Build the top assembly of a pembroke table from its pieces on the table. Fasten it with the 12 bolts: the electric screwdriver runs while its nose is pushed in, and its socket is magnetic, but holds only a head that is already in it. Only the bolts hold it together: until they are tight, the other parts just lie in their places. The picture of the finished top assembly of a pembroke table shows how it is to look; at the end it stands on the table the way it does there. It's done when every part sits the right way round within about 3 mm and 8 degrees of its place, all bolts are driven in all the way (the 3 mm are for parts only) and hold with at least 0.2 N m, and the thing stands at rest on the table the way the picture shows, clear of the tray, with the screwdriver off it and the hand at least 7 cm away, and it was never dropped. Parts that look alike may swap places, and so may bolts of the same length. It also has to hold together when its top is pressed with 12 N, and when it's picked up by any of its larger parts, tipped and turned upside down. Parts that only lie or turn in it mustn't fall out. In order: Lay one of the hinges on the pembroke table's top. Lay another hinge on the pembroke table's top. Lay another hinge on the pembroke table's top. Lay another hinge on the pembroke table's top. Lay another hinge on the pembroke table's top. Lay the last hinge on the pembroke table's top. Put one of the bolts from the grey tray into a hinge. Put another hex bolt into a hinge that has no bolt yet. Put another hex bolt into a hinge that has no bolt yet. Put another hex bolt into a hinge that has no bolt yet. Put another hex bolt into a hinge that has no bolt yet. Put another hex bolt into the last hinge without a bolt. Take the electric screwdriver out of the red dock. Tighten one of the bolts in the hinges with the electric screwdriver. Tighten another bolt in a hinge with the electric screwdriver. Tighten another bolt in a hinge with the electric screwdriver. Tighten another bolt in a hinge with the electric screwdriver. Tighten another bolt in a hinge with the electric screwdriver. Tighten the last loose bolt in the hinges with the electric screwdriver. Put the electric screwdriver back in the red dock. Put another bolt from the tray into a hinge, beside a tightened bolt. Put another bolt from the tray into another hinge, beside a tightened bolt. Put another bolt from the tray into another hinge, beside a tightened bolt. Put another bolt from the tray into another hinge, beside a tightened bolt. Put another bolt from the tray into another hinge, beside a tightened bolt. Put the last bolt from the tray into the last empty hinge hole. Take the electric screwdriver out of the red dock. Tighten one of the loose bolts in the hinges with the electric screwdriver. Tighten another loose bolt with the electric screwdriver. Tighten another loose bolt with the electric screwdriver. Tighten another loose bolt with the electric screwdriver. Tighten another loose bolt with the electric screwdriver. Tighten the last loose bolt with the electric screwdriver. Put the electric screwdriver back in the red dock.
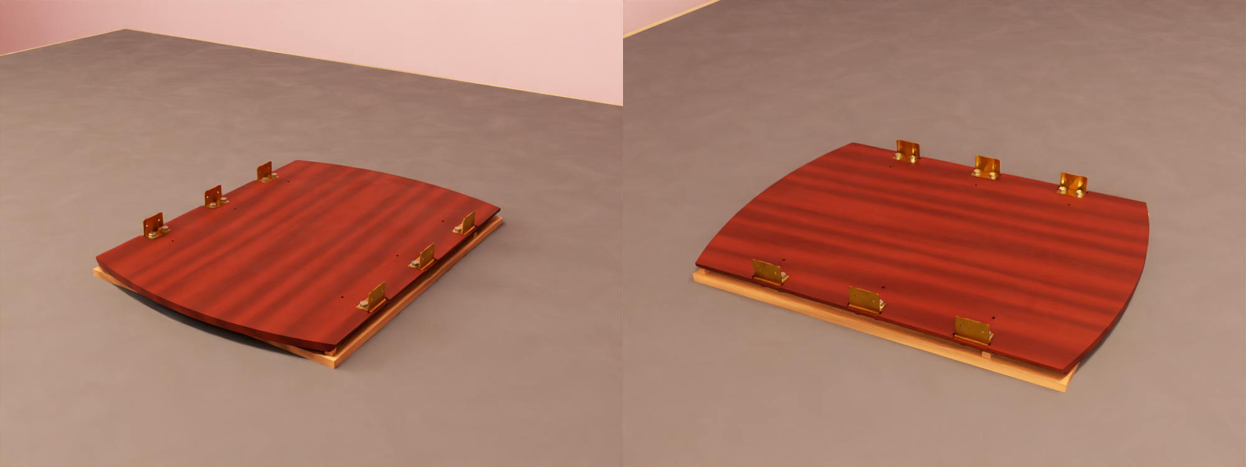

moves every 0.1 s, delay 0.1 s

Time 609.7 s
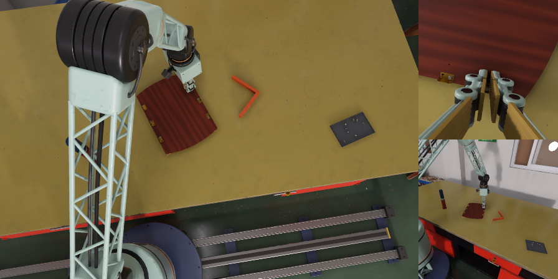C572 R477799401504600503445500583006e455619332

hold
hold
hold
hold
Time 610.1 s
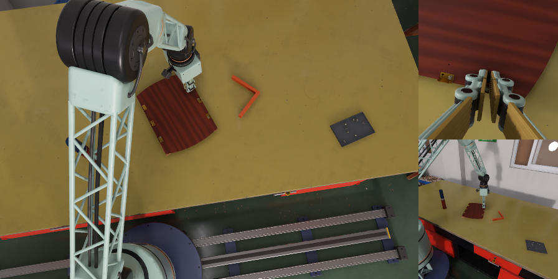C572 R477799401504600503445500583006e455619332

hold
hold
hold
hold
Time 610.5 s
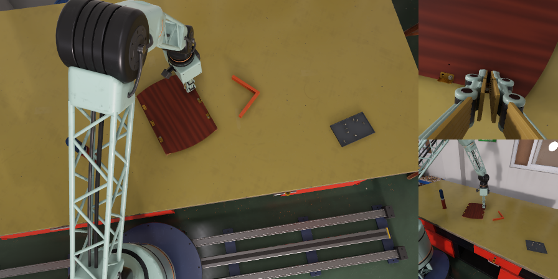C572 R477799401504600503445500583006e455619332

hold
hold
hold
hold
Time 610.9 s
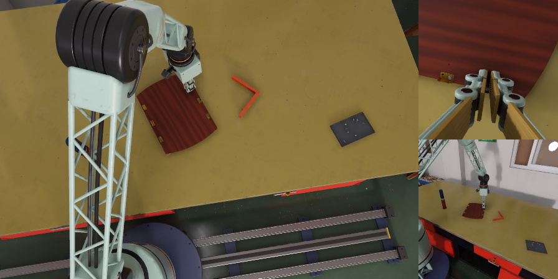C572 R477799401504600503445500583006e455619332

hold
hold
hold
hold
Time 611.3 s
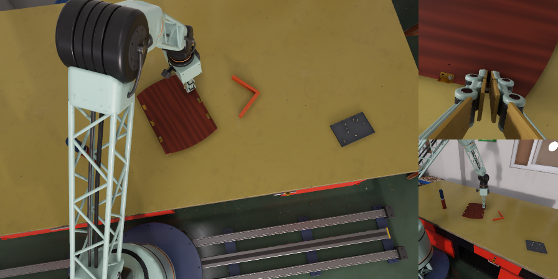C572 R477799401504600503445500583006e455619332

hold
hold
hold
hold
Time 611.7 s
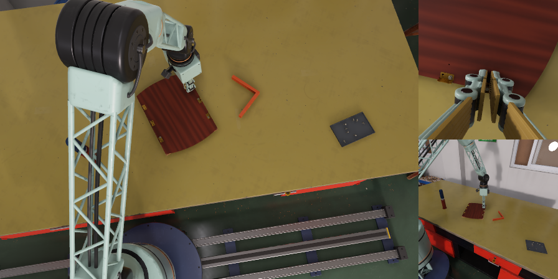C572 R477799401504600503445500583006e455619332

hold
hold
hold
hold
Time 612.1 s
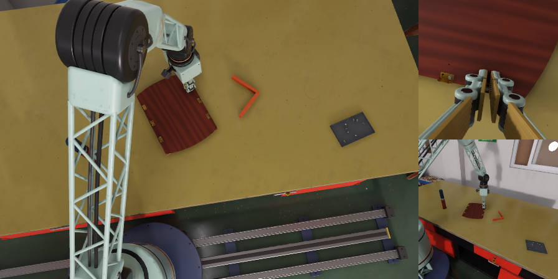C572 R477799401504600503445500583006e455619332

hold
hold
hold
hold
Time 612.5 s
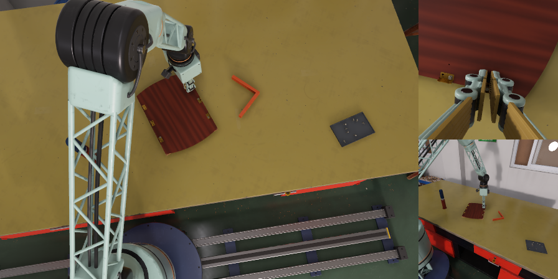C572 R477799401504600503445500583006e455619332

hold
hold
hold
hold
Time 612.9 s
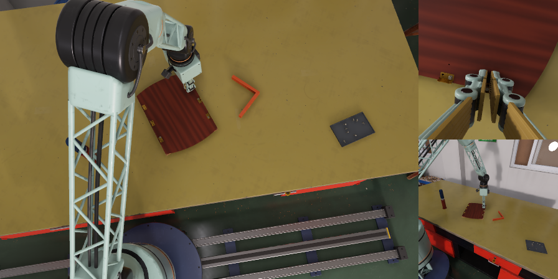C572 R477799401504600503445500583006e455619332

hold
hold
hold
hold
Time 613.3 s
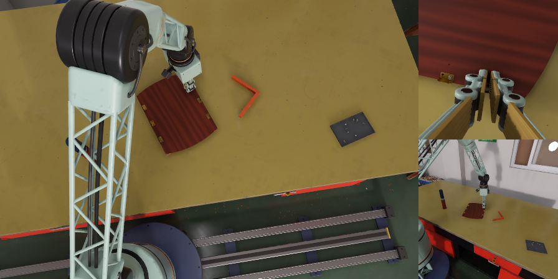C572 R477799401504600503445500583006e455619332

hold
hold
hold
hold
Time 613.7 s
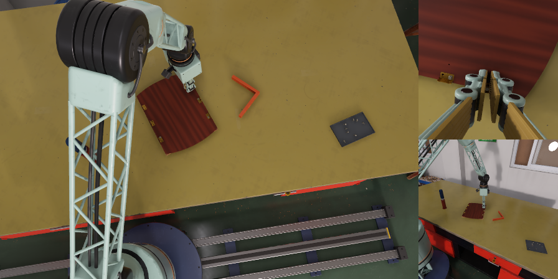C572 R477799401504600503445500583006e455619332

hold
hold
hold
hold
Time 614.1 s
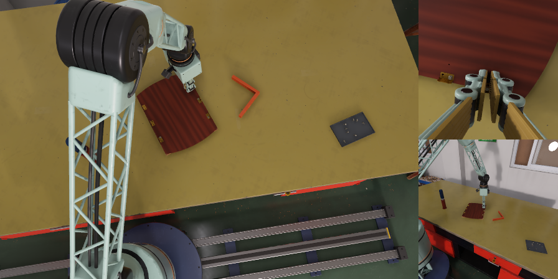C572 R477799401504600503445500583006e455619332

hold
hold
hold
hold
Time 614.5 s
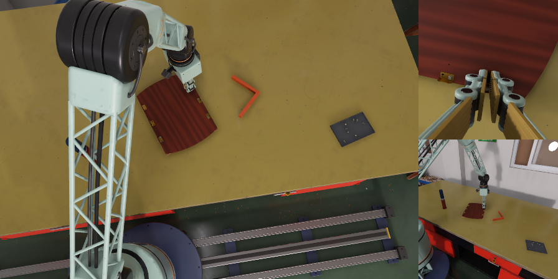C572 R477799401504600503445500583006e455619332

hold
hold
hold
hold
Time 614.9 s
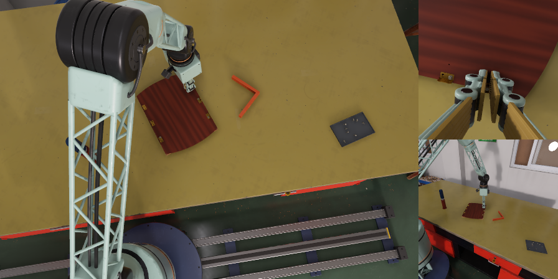C572 R477799401504600503445500583006e455619332

hold
hold
hold
hold
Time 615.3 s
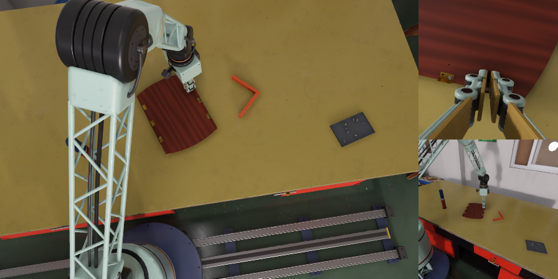C572 R477799401504600503445500583006e455619332

hold
hold
hold
hold
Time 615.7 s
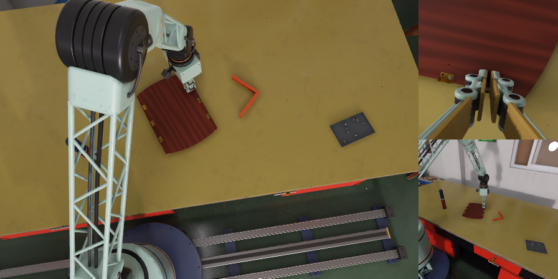C572 R477799401504600503445500583006e455619332

hold
hold
hold
hold
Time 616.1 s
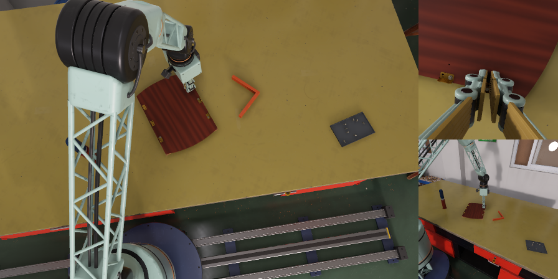C572 R477799401504600503445500583006e455619332

hold
hold
hold
hold
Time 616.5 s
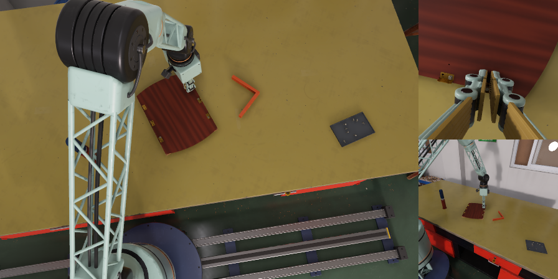C572 R477799401504600503445500583006e455619332

hold
hold
hold
hold
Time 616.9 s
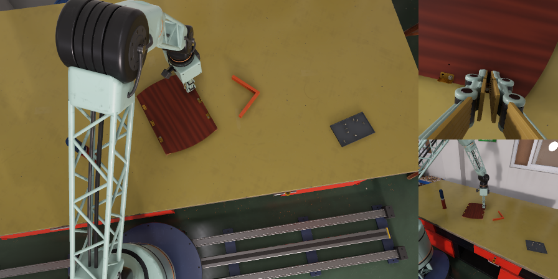C572 R477799401504600503445500583006e455619332

hold
hold
hold
hold
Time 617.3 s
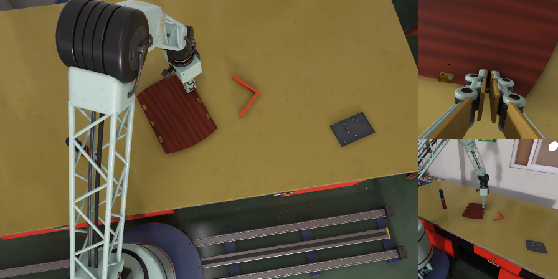C572 R477799401504600503445500583006e455619332

hold
hold
hold
hold
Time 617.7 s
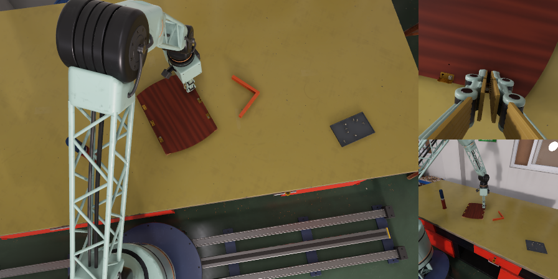C572 R477799401504600503445500583006e455619332

hold
hold
hold
hold
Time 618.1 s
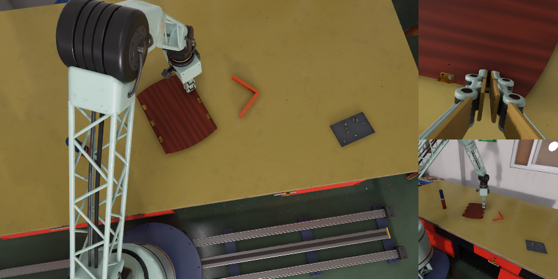C572 R477799401504600503445500583006e455619332

hold
hold
hold
hold
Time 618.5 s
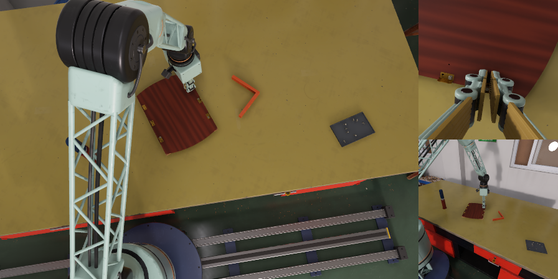C572 R477799401504600503445500583006e455619332

R499501500
R499500500
R498499499
R499498499
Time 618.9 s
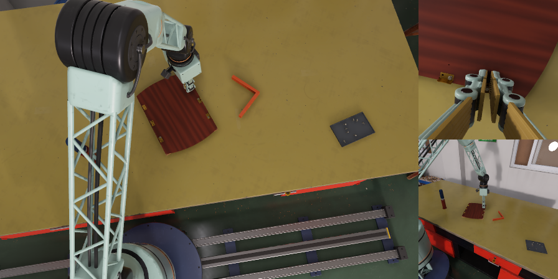C572 R477799401504600503445500583006e455619332

R499497499
R499496499
R498495499
R498494499
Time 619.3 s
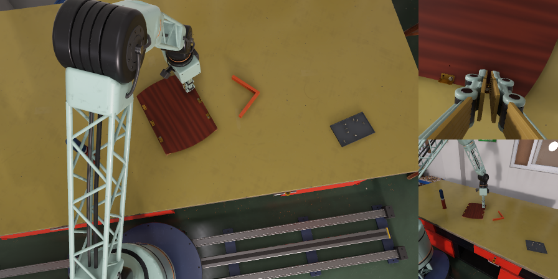C572 R477798400504600503445500583006e455618331

R498494499
hold
R499498500
hold
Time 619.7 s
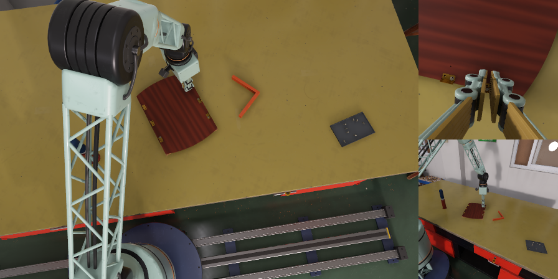C572 R476796400504600503445500583006e454616330

hold
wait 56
R500499500
R499496500
R501494499500501501500
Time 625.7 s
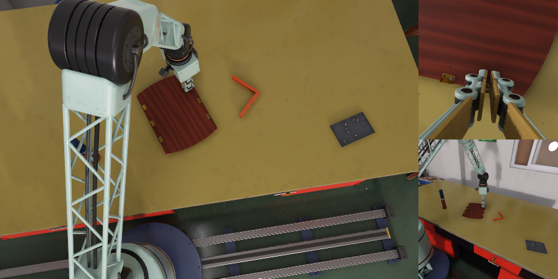C572 R476795400504600503445500583006e454616330

R505494498
R515497496501504504500
R526499493502507507500
R537500491504510510500
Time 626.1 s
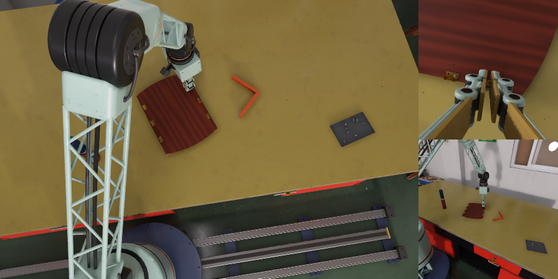C572 R478793399502600503447499585006e456615328

R543500489505511511500
R546501488505512511500
R546502488505512511500
R546502489505512511500
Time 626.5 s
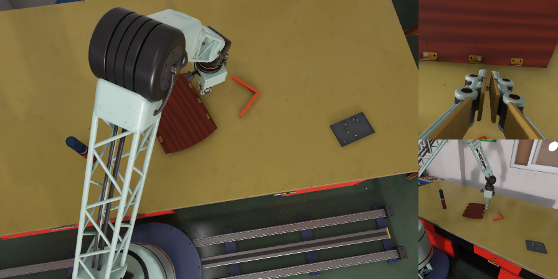C572 R495793395489599509462487592006e473616322

R545501488504512511500
R545500489504512510500
R545500490505512510500
R546500490505512510500
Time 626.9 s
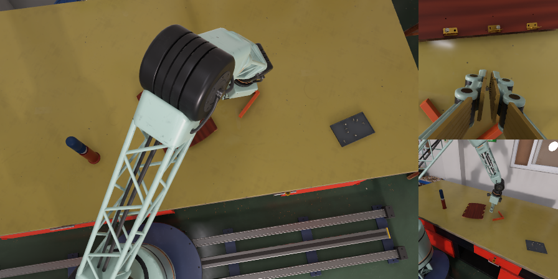C572 R514794390475595518481477595006e492620316

R547500489505512511500
R546501488505512511500
R545502488505512511500
R544502488505512510500
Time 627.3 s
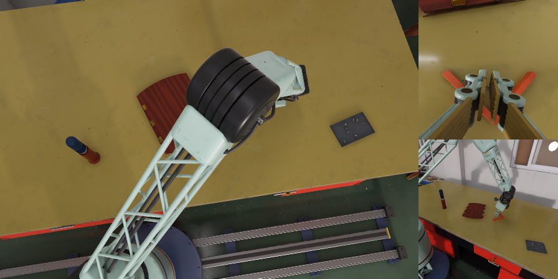C572 R533794385465589529502470595006e510626308

R545502489505512510500
R545502488505512510500
R545503488505512511500
R545502487505513511500
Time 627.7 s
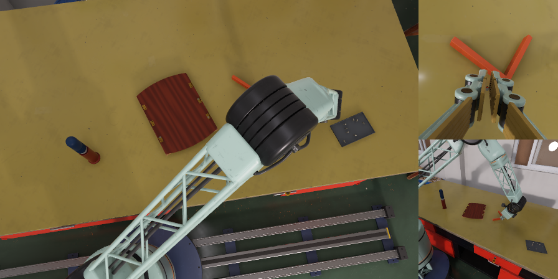C572 R552794380458581541523466591006e527635300

R545502488505513511500
R544502488506512510500
R544503488506512510500
R545502488505513510500
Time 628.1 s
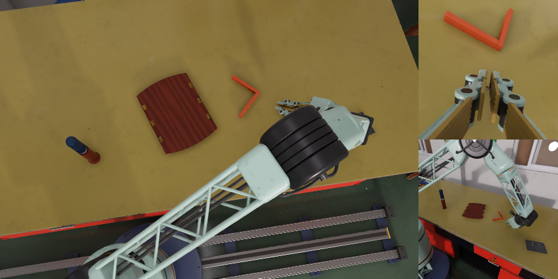C572 R570795375454571553544466583006e542646291

R546501489505513511500
R546501489505513511500
R546501489506513511500
R546502488506514510500
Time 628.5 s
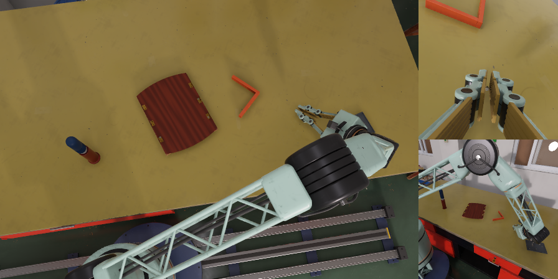C572 R590795370454561565562470572006e555658282

R545503488506514510500
R545503488505514510500
R546502488505513511500
R545502488506513511500
